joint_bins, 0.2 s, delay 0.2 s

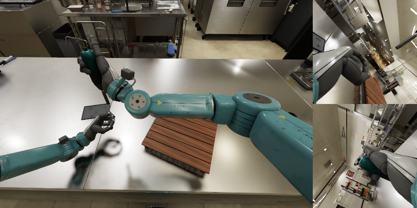R joints 77 4 -88 93 -46 -36 -143, 475 230 410, -7 92 39, 99 10 -5, 0, tips 66 97 78, 20 30 83, 5 25 67. L joints 45 51 -87 77 42 53 110, 476 174 118, 1 -98 18, -100 -1 0, 0, tips 18 -41 106, 22 -52 107, 7 -45 63. Torso joints 297. Base. Head 0 48. Camera 151 0 591, 67 0 -74, 0 -100 0

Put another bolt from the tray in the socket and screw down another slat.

128 128 128 128 128 128 128 0 128 128 128 128 128 128 128 128 128 128 128 128 128 128 128 128 0 128 128 128 127 127 129 128 128 128 128 128 128 128 128 128
